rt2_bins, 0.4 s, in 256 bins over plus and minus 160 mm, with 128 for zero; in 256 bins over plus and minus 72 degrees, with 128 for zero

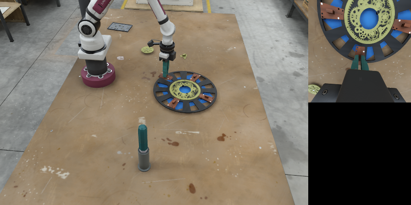R 345 -2 811, -1 1 -100, -38 -93 0, 7. Camera 385 -996 1563, -7 72 -69, 100 10 0

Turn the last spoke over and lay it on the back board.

0 128 123 117 128 128 124 255
